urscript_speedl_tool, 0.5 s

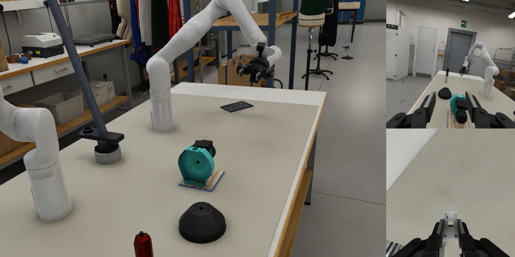R -421 521 376, 40 90 19, -45 1 89, 24. L 183 301 1161, -42 0 -91, -90 -16 41, 54. Camera 605, -2 39 92, 100 6 0

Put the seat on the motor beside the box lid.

speedl(in_tool([-0.124, 0.027, 0.034, 0.05, 0.04, -0.41]), a=5) # right
rq_move(255) # right
speedl(in_tool([0.000, 0.000, 0.000, 0.00, 0.00, 0.00]), a=5) # left
rq_move(94) # left
